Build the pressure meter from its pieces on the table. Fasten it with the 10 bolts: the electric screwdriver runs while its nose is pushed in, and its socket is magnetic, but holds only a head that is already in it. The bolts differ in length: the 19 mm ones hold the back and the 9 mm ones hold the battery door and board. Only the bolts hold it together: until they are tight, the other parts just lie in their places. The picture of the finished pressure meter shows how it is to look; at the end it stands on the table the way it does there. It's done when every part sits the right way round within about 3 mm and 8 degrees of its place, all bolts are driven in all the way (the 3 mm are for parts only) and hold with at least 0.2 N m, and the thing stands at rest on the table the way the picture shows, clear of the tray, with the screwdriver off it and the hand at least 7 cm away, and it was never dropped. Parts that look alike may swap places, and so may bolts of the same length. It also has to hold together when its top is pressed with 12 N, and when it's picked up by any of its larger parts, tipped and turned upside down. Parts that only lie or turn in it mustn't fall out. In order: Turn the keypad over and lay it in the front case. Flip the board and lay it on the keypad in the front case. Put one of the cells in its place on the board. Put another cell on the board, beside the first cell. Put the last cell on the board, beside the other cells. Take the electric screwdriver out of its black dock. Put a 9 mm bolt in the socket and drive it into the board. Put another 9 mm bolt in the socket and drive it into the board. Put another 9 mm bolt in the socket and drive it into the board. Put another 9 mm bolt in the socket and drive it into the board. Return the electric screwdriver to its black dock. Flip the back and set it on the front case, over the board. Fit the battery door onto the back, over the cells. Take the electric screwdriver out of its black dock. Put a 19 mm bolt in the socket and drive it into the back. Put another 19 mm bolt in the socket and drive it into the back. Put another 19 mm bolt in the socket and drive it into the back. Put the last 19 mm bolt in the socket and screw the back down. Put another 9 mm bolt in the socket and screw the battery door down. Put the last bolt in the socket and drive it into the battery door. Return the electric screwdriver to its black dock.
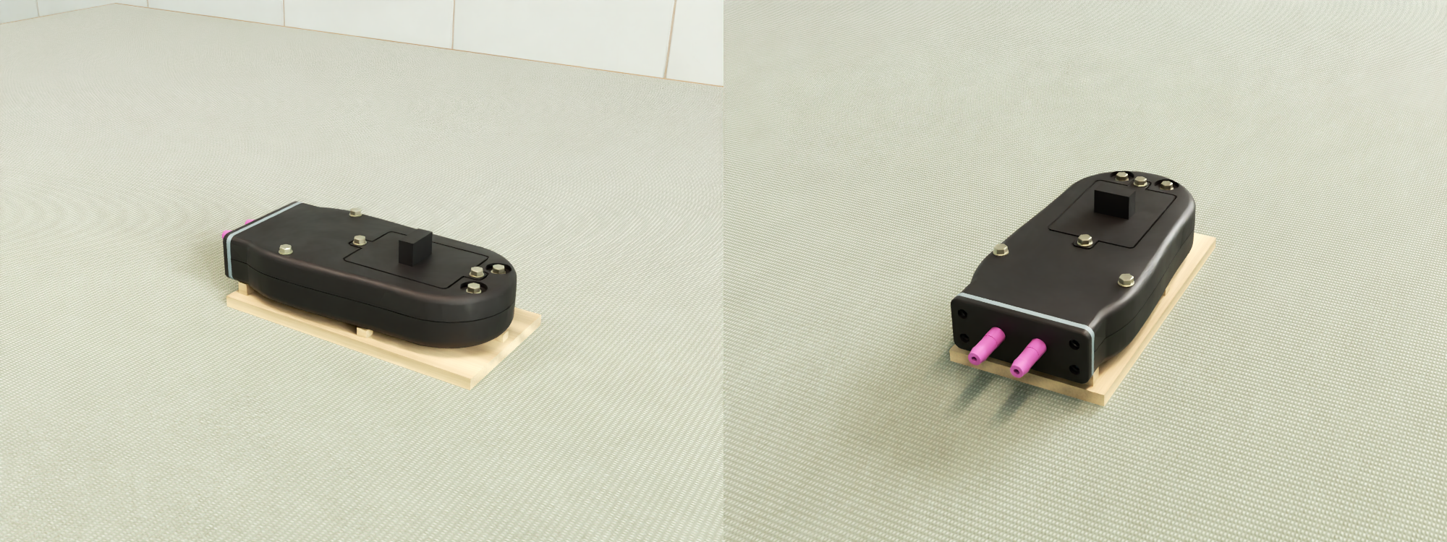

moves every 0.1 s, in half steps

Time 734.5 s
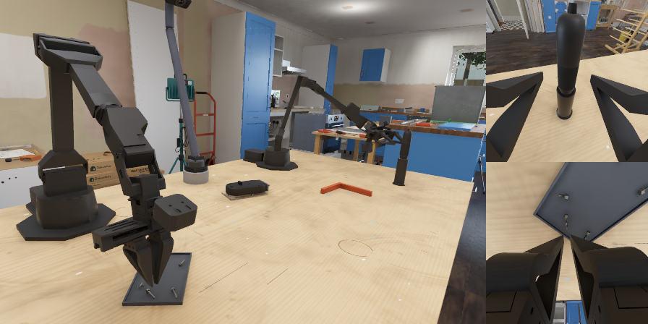C514 R472579350517598489568497574008 L673545540546532417413498451060

L525500459
L520496466
L519492473
L515490478
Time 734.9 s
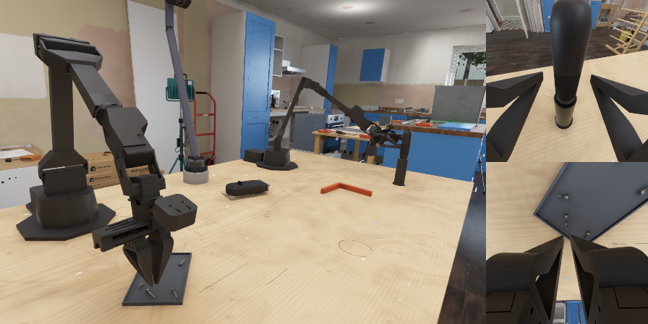C514 R472579350517598489568497574008 L676548534546532417413498451060

L515488484
hold
L509484492
hold
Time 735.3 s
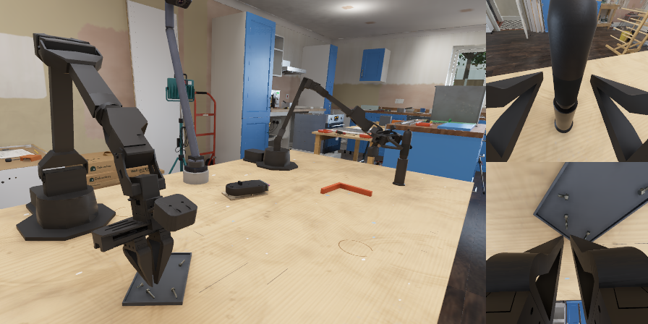C514 R472579350517598489568497574008 L677548533546532417413498451060

L509482495499498496460
L507482496499498496460
L507482496499500496460
L507482496497500497460
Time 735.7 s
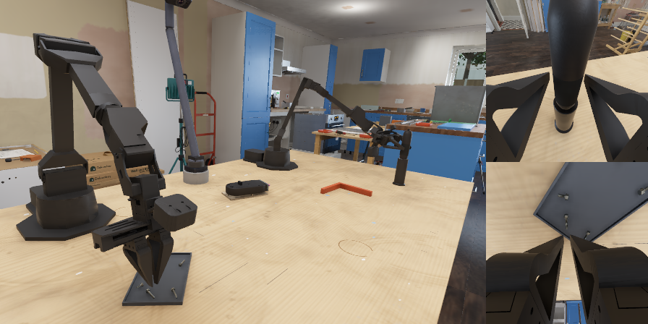C514 R472579350517598489568497574008 L677548533546532417413498451039

L507482496497500497461
L506482497
hold
hold
hold
L506482497499500496500
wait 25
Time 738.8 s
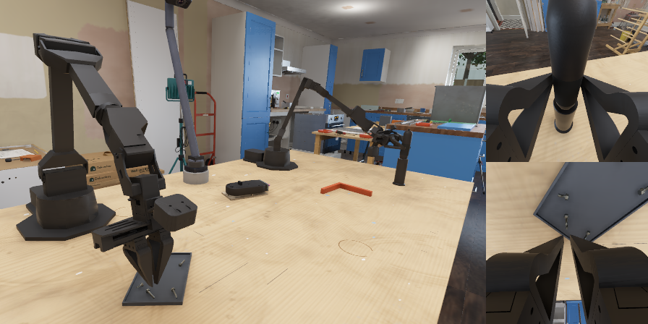C514 R472579350517598489568497574008 L677548533546532417413498451032

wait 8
L506474497497500494500
L504452496496500490500
L503430495496500487500
L502414496495500486500
L500398494
L500378494494502484500
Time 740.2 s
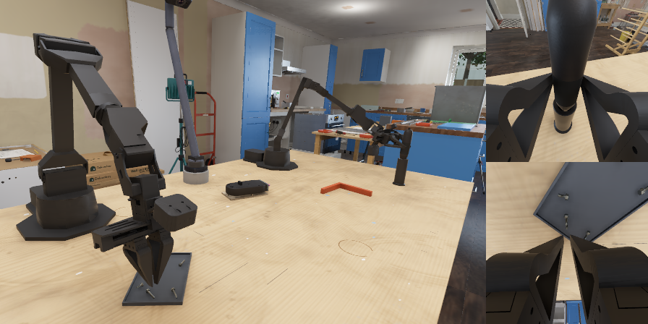C514 R472579350517598489568497574008 L677546532546533417413497451032

L499364496
L497354497
L495344497
L490334498
